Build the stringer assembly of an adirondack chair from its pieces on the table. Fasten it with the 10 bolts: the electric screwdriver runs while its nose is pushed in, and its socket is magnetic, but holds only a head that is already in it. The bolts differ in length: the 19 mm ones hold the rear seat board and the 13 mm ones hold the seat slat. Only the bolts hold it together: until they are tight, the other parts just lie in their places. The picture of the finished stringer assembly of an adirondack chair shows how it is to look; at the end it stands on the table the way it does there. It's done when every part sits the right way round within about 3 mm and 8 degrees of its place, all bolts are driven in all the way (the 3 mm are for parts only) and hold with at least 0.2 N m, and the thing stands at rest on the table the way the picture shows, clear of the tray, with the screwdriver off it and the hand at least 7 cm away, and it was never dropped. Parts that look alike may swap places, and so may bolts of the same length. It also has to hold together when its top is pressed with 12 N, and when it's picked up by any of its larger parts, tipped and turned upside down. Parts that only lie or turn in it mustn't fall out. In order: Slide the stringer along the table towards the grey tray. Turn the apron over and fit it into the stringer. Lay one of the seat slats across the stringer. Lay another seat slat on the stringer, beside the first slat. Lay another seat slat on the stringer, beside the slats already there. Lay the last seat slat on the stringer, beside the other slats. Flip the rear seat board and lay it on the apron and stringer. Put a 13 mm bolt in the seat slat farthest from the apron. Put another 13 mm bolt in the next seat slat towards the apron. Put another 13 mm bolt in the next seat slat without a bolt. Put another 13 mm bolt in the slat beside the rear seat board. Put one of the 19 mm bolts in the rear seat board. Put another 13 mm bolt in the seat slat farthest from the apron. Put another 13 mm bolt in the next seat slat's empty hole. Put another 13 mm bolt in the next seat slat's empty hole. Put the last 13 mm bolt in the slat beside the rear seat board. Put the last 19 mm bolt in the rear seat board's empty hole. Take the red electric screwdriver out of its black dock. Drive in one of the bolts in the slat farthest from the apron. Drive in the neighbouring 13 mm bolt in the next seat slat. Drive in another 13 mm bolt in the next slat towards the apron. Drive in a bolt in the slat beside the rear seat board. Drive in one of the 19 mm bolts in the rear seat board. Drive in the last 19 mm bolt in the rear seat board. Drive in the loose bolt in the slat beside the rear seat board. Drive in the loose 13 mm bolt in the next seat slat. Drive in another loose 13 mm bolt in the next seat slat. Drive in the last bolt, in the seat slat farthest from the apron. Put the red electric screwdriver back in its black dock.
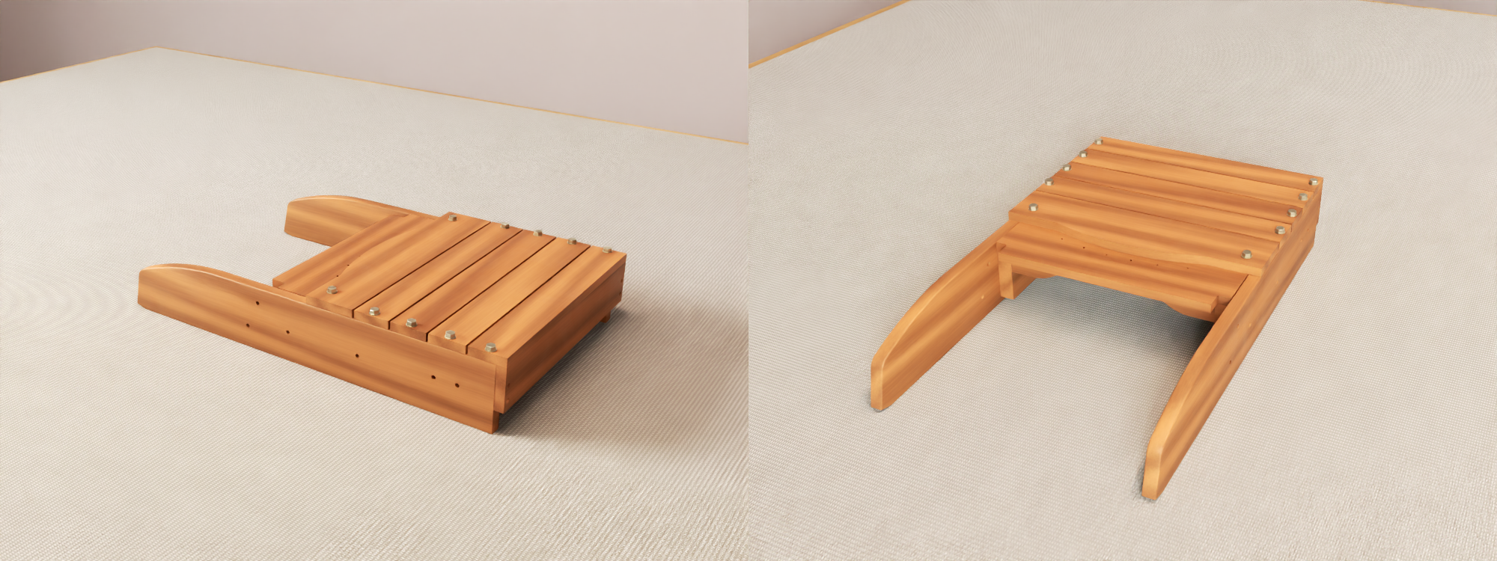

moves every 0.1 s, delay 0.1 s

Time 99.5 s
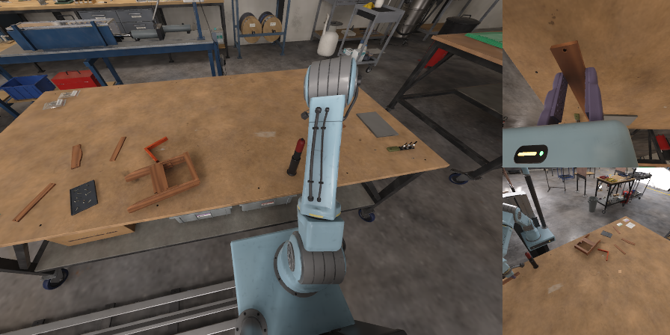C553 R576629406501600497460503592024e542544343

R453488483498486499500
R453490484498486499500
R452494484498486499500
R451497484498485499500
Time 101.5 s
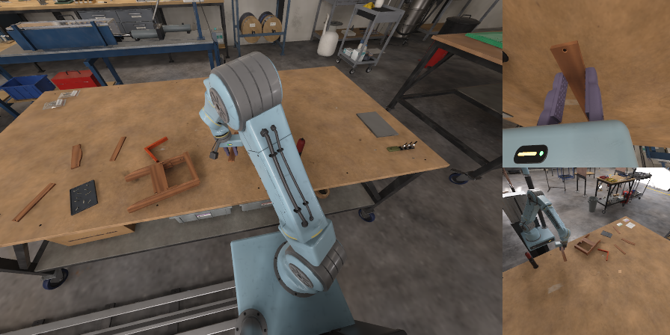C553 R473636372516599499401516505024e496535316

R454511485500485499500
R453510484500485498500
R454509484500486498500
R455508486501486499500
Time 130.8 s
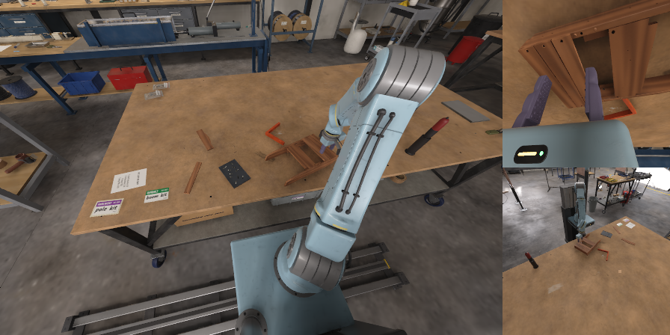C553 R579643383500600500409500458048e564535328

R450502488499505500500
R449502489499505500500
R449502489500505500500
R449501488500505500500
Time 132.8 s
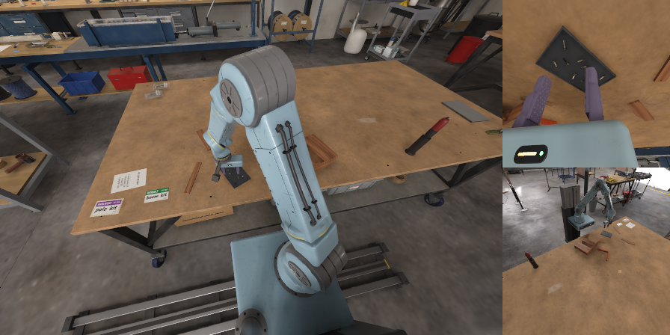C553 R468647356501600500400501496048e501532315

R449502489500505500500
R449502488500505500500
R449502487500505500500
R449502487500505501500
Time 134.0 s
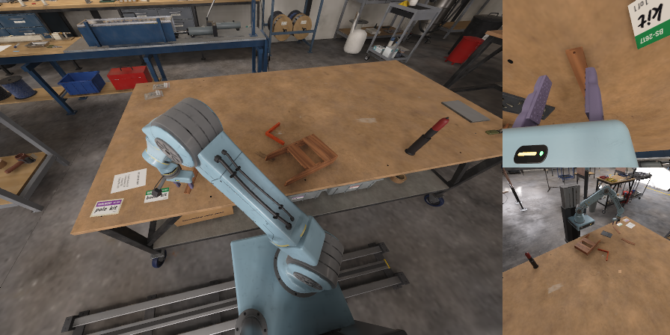C553 R422655344500600500401500512048e471549308

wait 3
R500501502500500500490
R501507509
R502515517
R502520518500501500500
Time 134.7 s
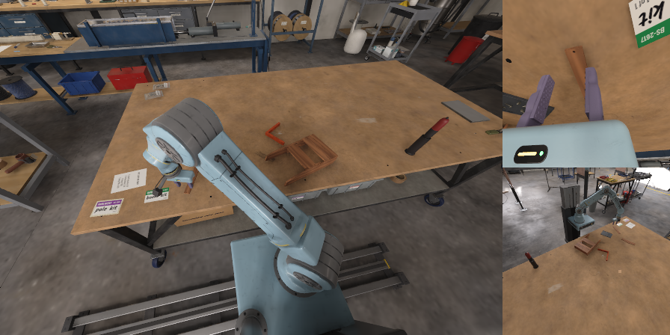C552 R422656346500600500401500511036e471550310

R501522514
R500518507
R501512502
R500507500
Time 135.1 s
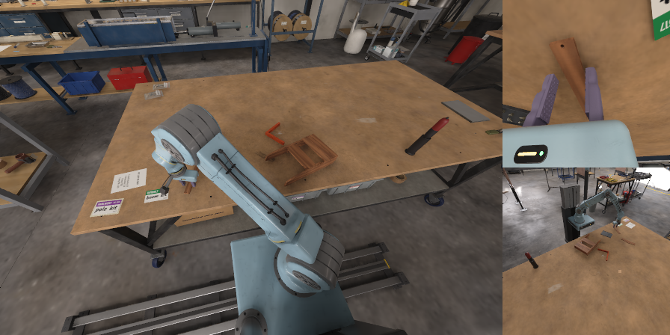C553 R423664352500600500401500512038e468557315

R500506500
hold
hold
hold
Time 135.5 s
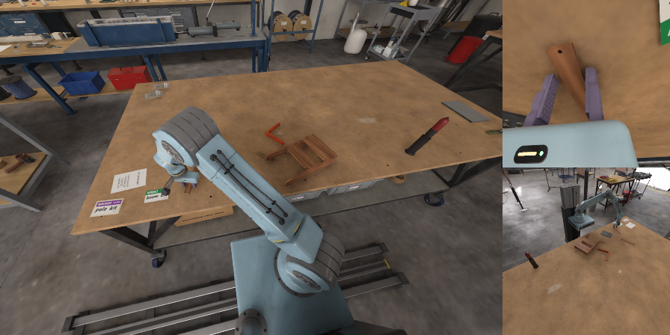C553 R423667352500600500401500512038e468558316

hold
hold
R500501500
hold
R500500500
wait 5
R501500500
R502499499
R503498499500500500481
hold
hold
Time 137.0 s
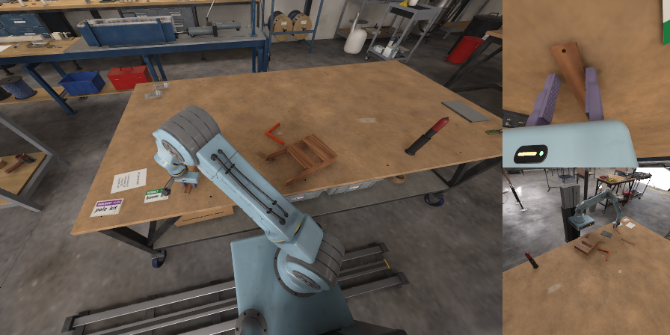C553 R424666351500600500401500512028e468557315

hold
hold
R500501500500500500491
hold
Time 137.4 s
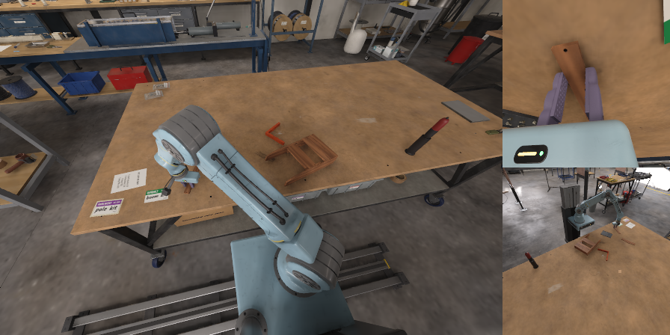C553 R424666351500600500401500512025e468557315

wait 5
R500500500
R503491500
R507480501500499500500
R522478505500497499500
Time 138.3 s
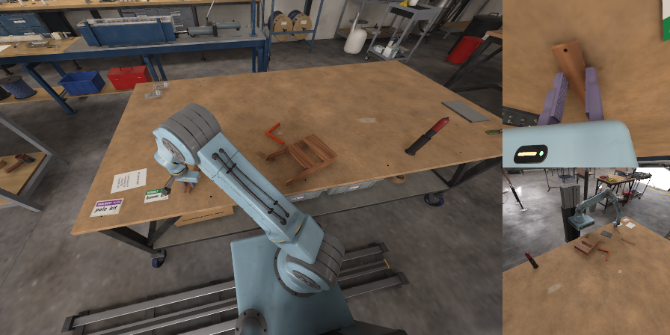C553 R425665351500600500401500512024e469556315

R539485508500496499500
R549491510499495499500
R550492510499494498500
R551493511500494498500
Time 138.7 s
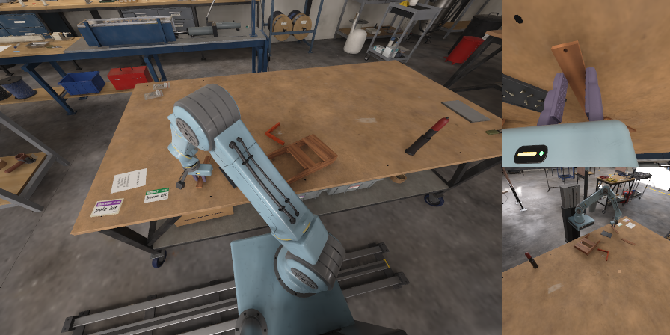C553 R442657355501600499400501505024e479547317

R550494510500494498500
R551494510500494498500
R550494510500494498500
R550493511500494498500
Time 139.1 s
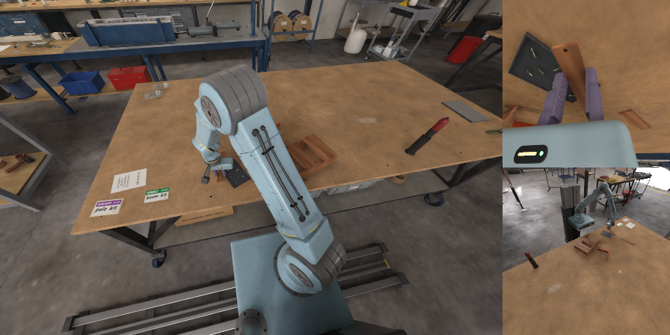C553 R464655360504600500400504496024e491540320

R548494511500495498500
R548494510501495498500
R549495509501494498500
R550496508500494498500
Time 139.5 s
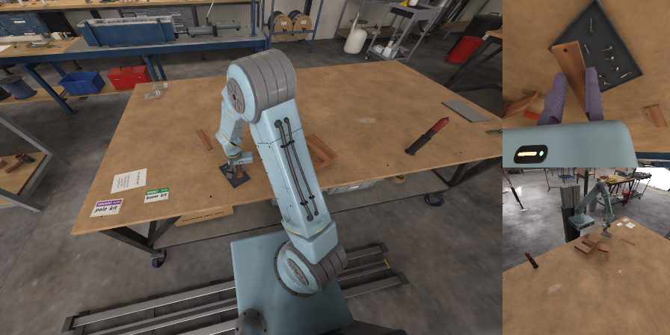C553 R485652364506600501401506488024e503535322

R551496509500494498500
R550495510500495498500
R550495511501494498500
R550496510501494498500
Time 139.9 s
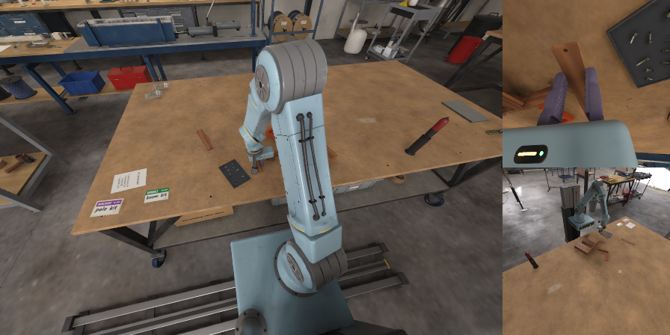C553 R507650369509600502403509479024e515532324

R551496509500495498500
R551497509500495499500
R549497509501494499500
R548497511501494498500
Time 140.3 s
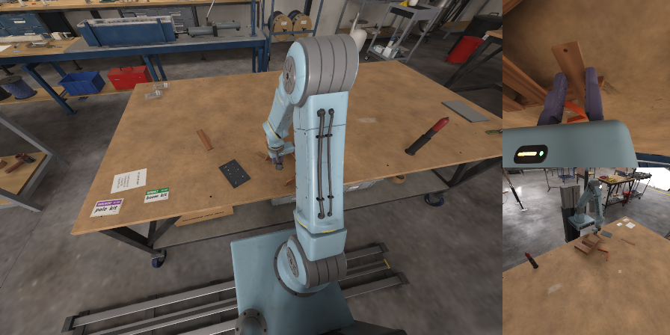C553 R529649373510599503405511470024e527530325

R548496512501494498500
R549496511500494498500
R551495510501494498500
R551495509501494498500
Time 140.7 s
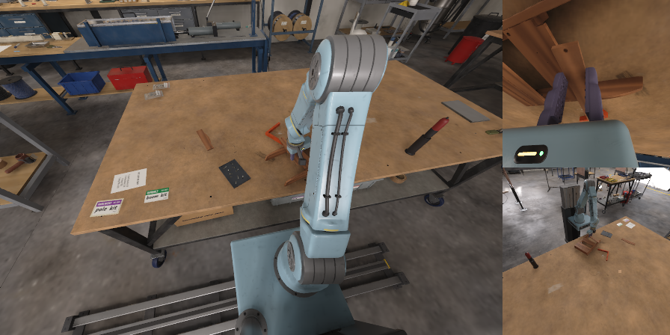C553 R550647378513599505409514462024e538530327

R550495509501495499500
R548497509501495499500
R543500510501495499500
R528507506500497499500
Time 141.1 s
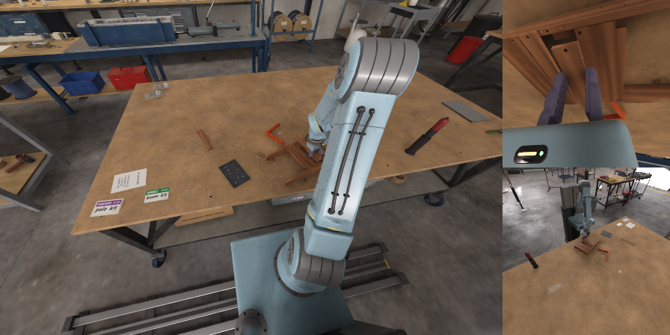C553 R572645382514599508412516454024e551532327

R511514502500499499500
R501512501
hold
hold
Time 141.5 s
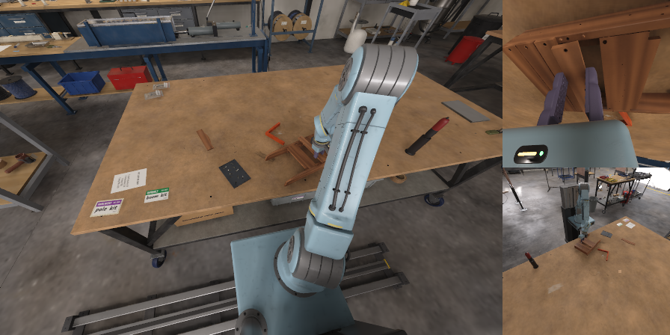C553 R577650383515599508413516453024e555535331

hold
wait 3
R501504500
R502509501
R503510502
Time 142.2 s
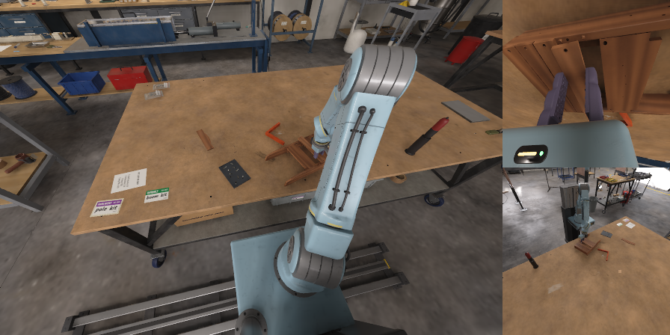C553 R577651383515599508413517453024e555535331

R502507502
R501504501500500499500
R500503500
hold
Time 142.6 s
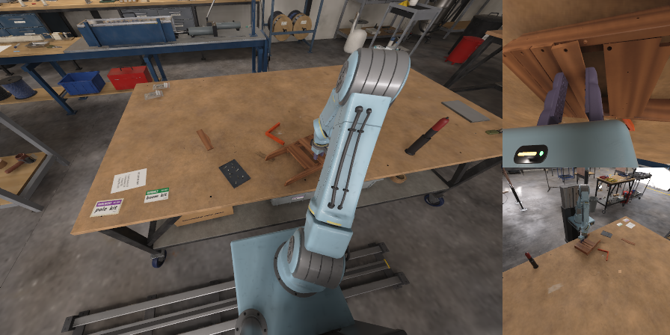C553 R578654384515599508414517453024e556537334

R500502500
hold
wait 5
R500500500500500500515
R500500500500500500509
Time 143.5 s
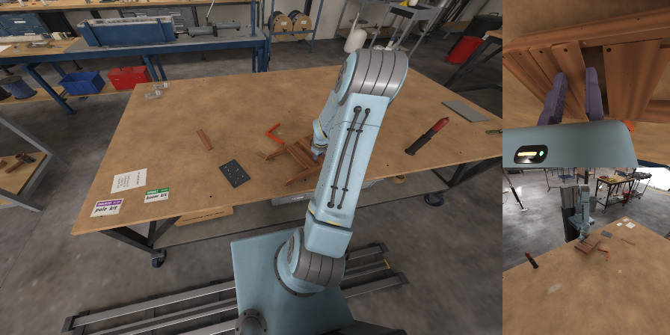C553 R578654384515599508413517453024e555538334

hold
hold
hold
R499496499
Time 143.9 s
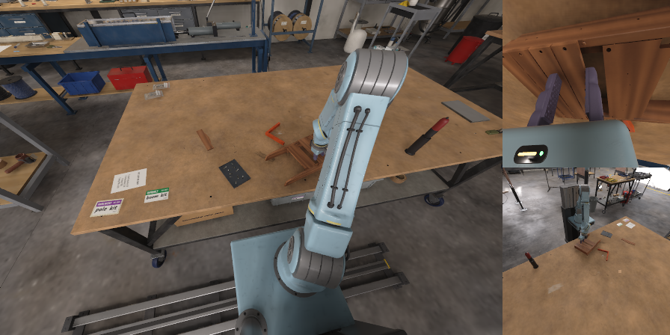C553 R578654384515598508413517453034e555538334

R497491498500500501514
R503486498499500503500
R513483500497500505500
R522482501496500507500
